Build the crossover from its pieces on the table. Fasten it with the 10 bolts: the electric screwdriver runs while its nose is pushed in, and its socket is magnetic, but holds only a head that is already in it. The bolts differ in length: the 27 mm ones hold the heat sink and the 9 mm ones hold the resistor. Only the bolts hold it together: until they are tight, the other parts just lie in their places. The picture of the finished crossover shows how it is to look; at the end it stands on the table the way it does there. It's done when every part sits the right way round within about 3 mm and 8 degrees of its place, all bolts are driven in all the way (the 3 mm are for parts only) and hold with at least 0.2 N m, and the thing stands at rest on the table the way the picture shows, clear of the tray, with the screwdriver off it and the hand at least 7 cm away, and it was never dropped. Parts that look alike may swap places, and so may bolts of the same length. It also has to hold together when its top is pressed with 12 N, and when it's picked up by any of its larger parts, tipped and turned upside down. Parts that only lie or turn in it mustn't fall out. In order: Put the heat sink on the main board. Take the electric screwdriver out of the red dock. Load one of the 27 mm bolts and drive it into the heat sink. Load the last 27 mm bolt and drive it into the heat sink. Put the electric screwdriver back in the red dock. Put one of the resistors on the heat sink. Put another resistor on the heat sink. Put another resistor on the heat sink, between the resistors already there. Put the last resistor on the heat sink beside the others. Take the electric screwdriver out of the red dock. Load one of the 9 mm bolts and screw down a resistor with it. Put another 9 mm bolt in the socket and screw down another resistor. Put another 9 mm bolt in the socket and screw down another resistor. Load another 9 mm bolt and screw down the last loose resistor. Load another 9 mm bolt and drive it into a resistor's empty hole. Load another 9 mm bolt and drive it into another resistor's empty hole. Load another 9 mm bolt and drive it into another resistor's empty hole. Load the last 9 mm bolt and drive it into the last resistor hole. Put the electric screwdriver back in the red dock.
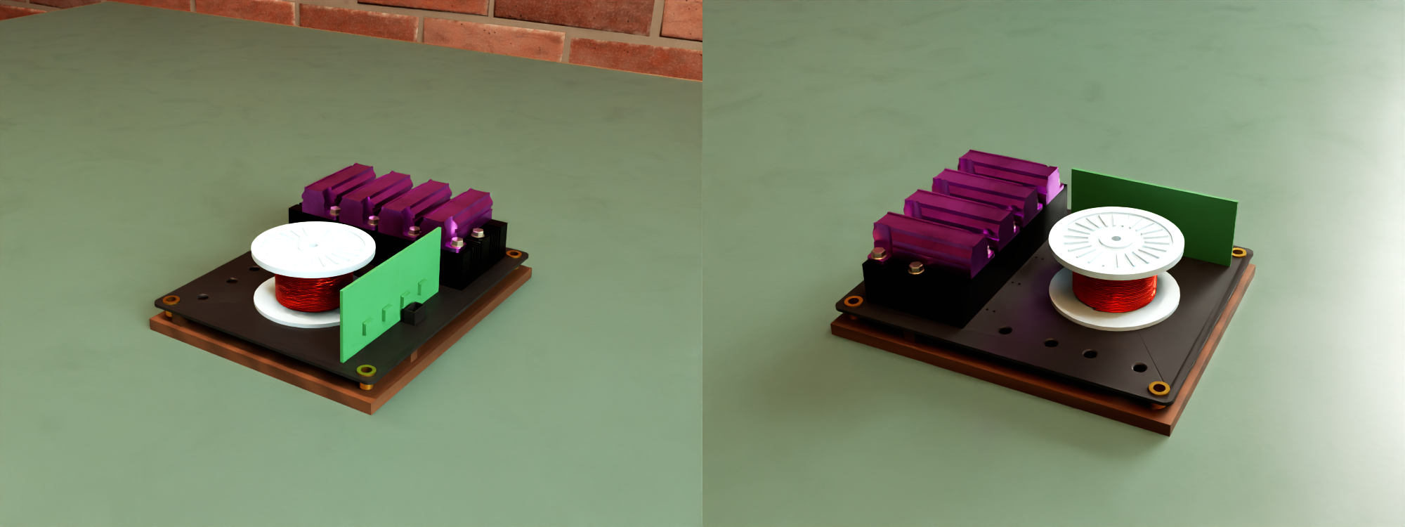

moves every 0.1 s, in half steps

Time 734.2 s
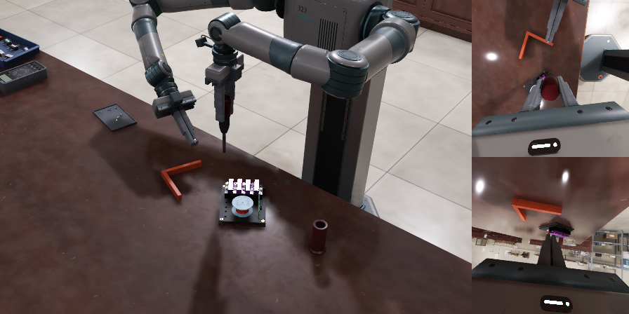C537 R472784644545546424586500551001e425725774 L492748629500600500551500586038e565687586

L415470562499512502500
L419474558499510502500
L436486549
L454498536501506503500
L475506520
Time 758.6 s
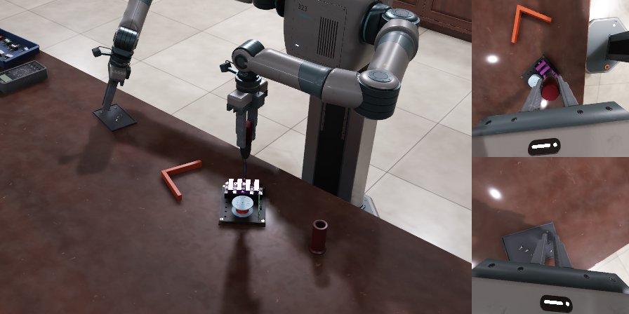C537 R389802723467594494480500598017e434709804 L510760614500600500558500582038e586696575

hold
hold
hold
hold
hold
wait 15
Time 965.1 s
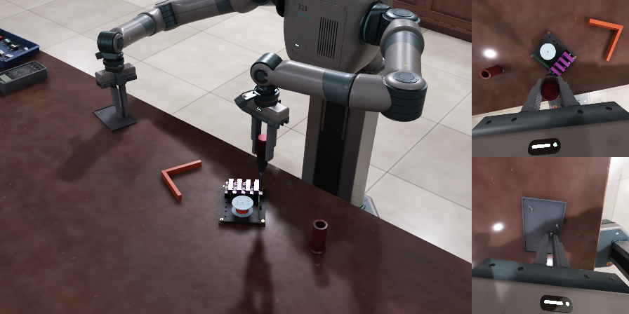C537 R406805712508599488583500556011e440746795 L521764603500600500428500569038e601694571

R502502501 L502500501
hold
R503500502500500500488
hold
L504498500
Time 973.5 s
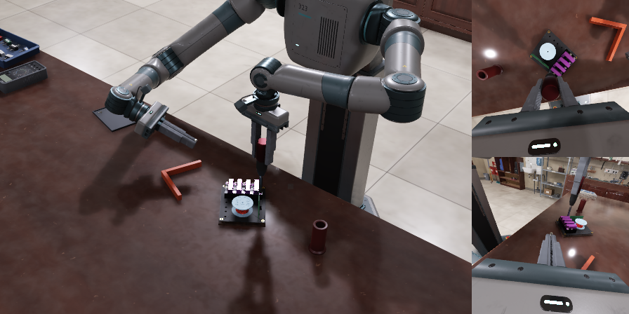C537 R473784644587537469467500406001e444768743 L521767603500600500428500569038e600695571

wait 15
L503508502499498502500
L503508502499492502500
L502498501500488500500
L502470501
L500442500
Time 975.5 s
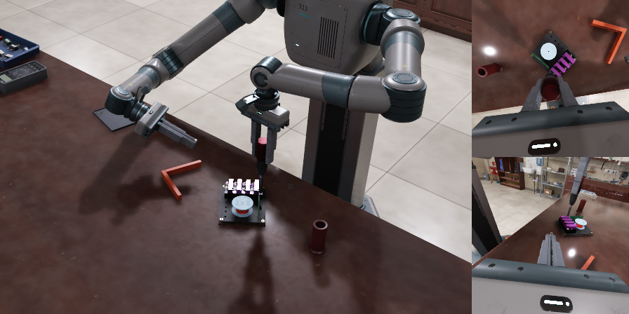C537 R473784644587537469467500406001e444768743 L521766603500600500425500566038e600695571

L502428501
L503430502
L503456502
hold
hold
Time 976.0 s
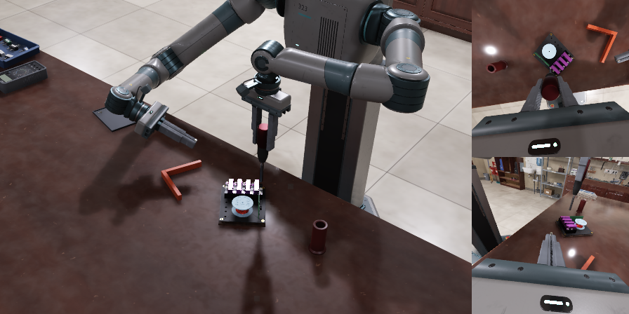C537 R473784644587537469467499406001e444768743 L521755603500600500424500565038e600689572

L502496501
hold
hold
hold
hold
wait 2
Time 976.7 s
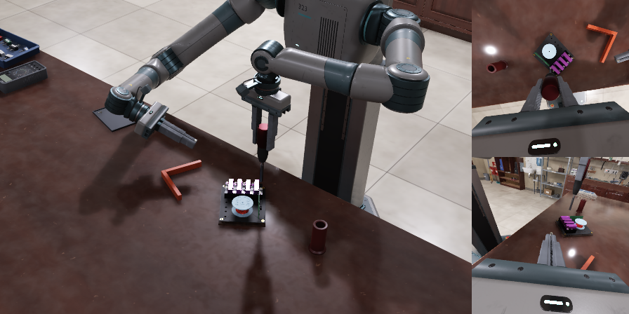C537 R472784644587537469467500406001e444768743 L521755603500600500424500565038e600689572

hold
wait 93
L494494506
L488492514
L471488527
L453482542
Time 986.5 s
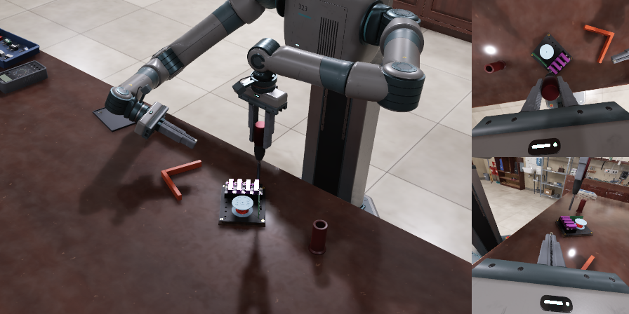C537 R473784643587537469467500406001e444768743 L518754606500600500424500565038e598688572

L434478557
L422474569499500502500
L416474576
L414474583e396480547
L414474583
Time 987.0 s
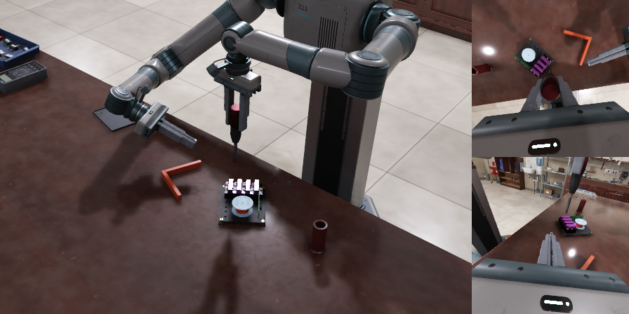C537 R472784644587537469467500406001e444768743 L501750621500600500424500565038e578685579

L414474583
L414472580
L414472580
L418474576
L426480571
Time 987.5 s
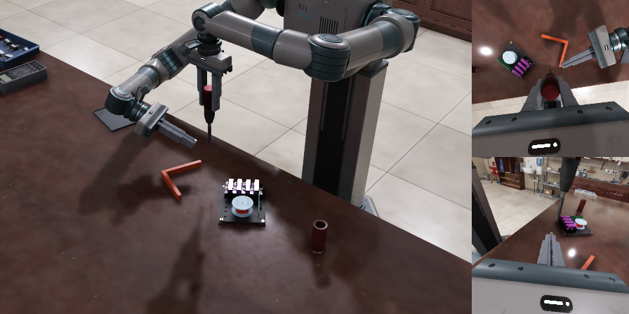C537 R472784644587537469467500406001e444768743 L482745638500600500424500565038e557681593

L442490559
L458498543
L476506526
L491508511
hold
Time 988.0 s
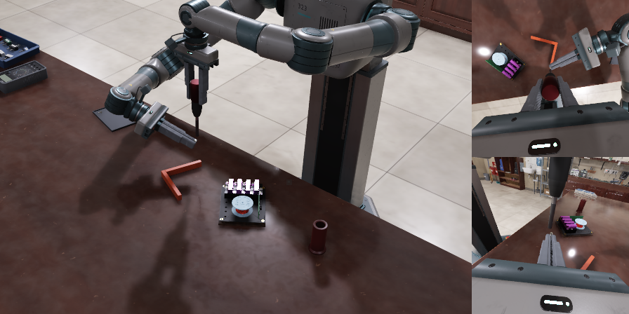C537 R472784644587537469467500406001e444768743 L474746645500600500424500565038e547681601

hold
hold
hold
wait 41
R503498502500506500500
R505496503500514500500
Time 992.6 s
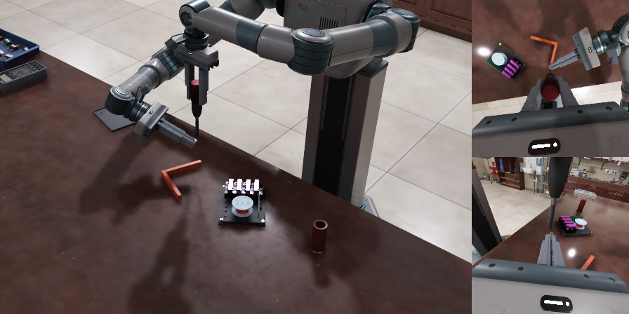C537 R472784644587537469466500406001e444768744 L474746645500600500424500565038e547681601

R507494504500526500500
R507492504500536500500e513522574 L503496502
R506492506500544500500
R506492506498548499500
R506490506498544499500
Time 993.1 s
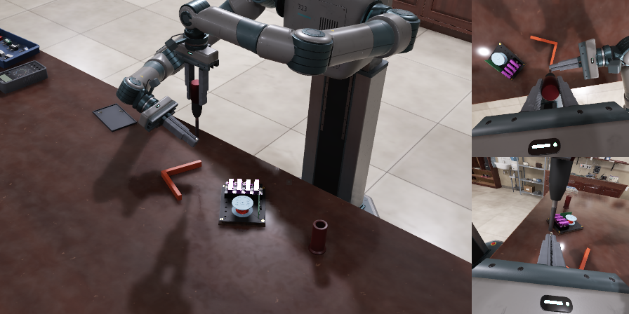C537 R473783644576538447443500418001e446771760 L474746645500600500424500565038e547681601

R506488506498540499500
R503488504498528499500
R503490502500516500500
R502490501
R502492501500502500500
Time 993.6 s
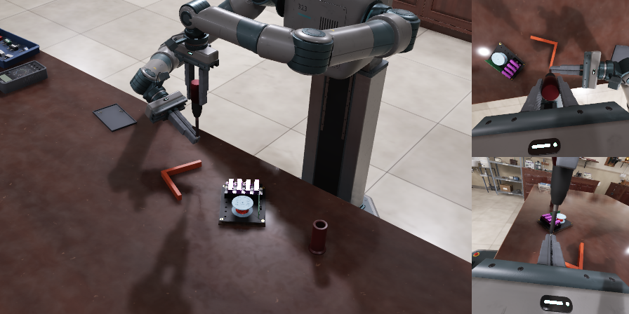C537 R474782645564537433428499430001e448771771 L474746645500600500424500565038e547681601

R502492501
hold
hold
R503500499
hold
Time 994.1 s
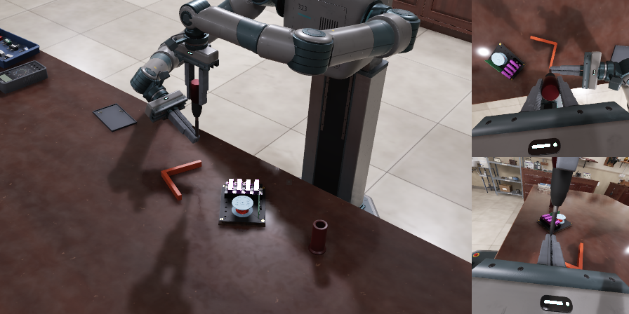C537 R474781645564537433428499431001e448771772 L474746645499600500424500565038e547681601

hold
hold
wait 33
R504500500500500500516
hold
hold
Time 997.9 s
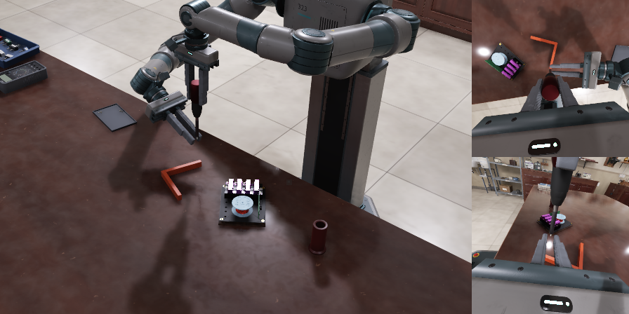C537 R474782645564537433428500431017e449772772 L474746645500600500424500565038e547681601

R502498501
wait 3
R497496505 L506494497
R491496511 L511494492
R479498525503498504500 L522494481
R468502537503496506500 L537496468
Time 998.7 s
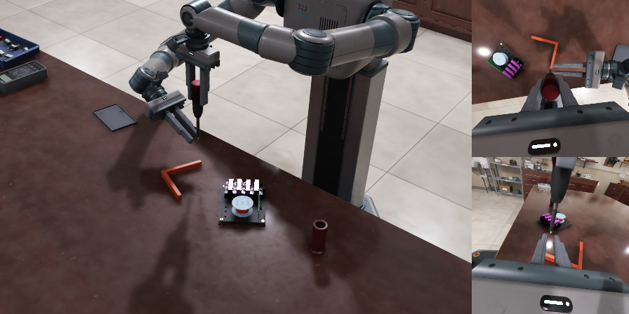C537 R472782647564537433428500430017e448771773 L475746644500600500424500565038e549681600

R452504553507490513500 L554500450
R436508565508486518500 L569506435
R422508578510480526500e466450515 L580514423
R412512583512476532500 L588518417
R406514585513472535500 L590522413e595514437
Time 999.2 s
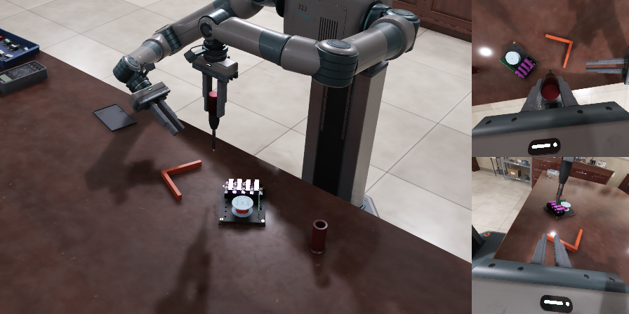C537 R457784660565550443436494423017e442761778 L489748630499600500424500565038e564683588

R405516587515472534500 L591522411
R405516587517472535500 L591524411
R404516588516472537500 L591528411
R404518588516472537500 L583528418
R402518589516472537500 L572526428
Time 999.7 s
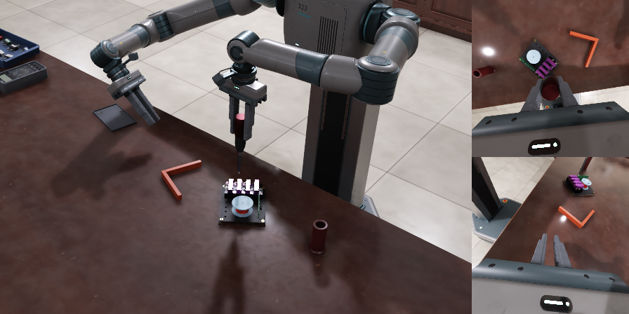C537 R436788679559571462456489411017e436749780 L508754611499600500424500565038e586687576

R403516590516472537500e480464498 L555524448
R401512594514472536500 L538524466
R402514592514472536500 L520520484
R399514590516472537500 L510512494
R399516585516472537500
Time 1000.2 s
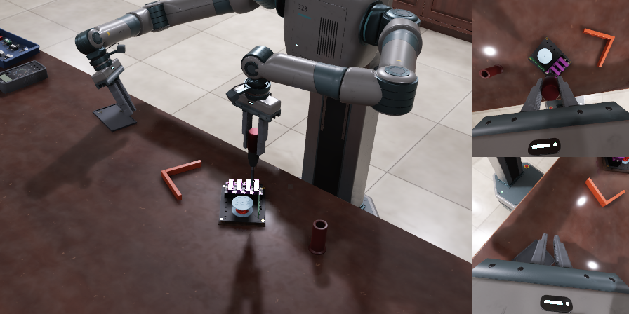C537 R415791698544588481478490403017e432740781 L515760604500600500424500565038e595691573

R397514584516472537500 L503500499
R399514581514474536500
R405516579514476533500
R421522568512478527500
R440528553511484522500
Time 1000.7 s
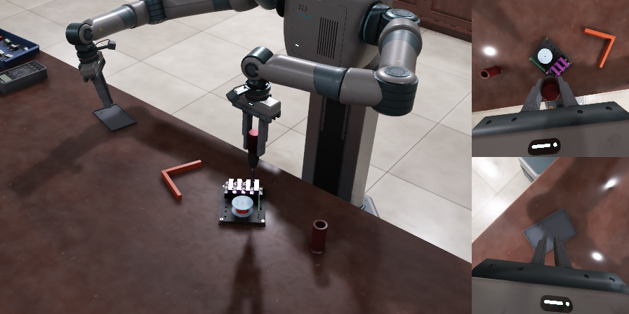C537 R393795715524597497498497400017e431734783 L515760603500600500424500565038e595692573

R463534532507490516500
R480534519503494511500
R495528509
R501520503
hold
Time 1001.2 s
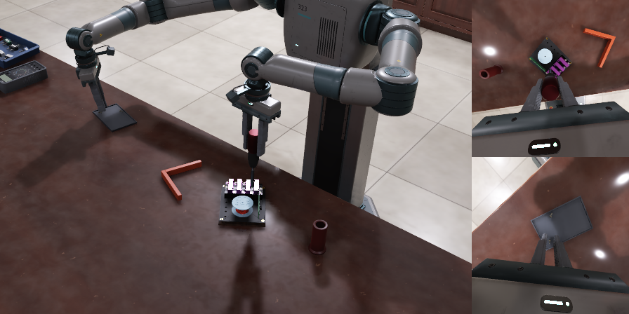C537 R388802720517598501504500400017e431735785 L515760603500600500424500565038e595692573

R503504499
hold
hold
hold
hold
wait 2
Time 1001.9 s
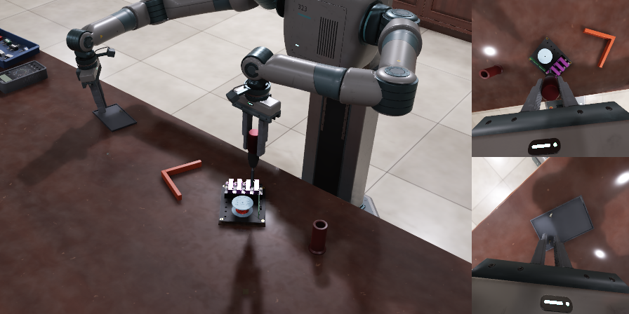C537 R388803720517599501504500400017e431735785 L515760603500600500424500565038e595692573

hold
hold
hold
hold
hold
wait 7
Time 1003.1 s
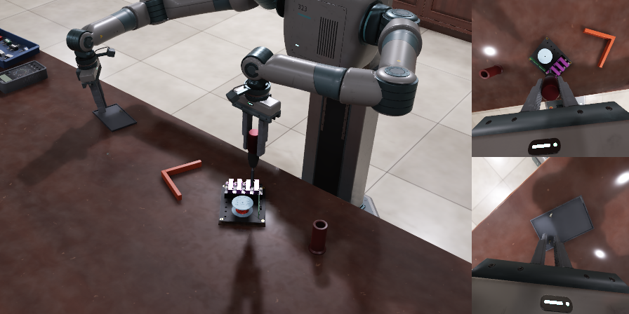C537 R388803720517599501504500400017e431735785 L515760603500600500424500565038e595692573

hold
hold
hold
hold
hold
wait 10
